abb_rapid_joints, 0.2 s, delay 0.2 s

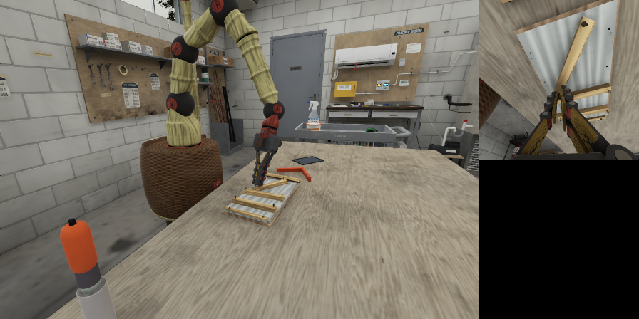R joints -2 14 34 110 -38 36 144, 440 -89 816, -12 -37 -92, 95 -31 0, 6. Torso joints 174. Base. Camera 712 -817 1141, -41 86 -29, 91 42 -3
MoveAbsJ [-1.6,13.6,34.2,110.3,-38.4,36.0,144.0], vmax, fine, tool0;
g_MoveTo 5.8;
Set_torso [173.6];
Set_base [0.0,0.0,0.0];

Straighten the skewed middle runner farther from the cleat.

MoveAbsJ [-4.9,15.8,35.2,107.7,-42.0,41.7,149.9], vmax, fine, tool0;
g_MoveTo 3.4;
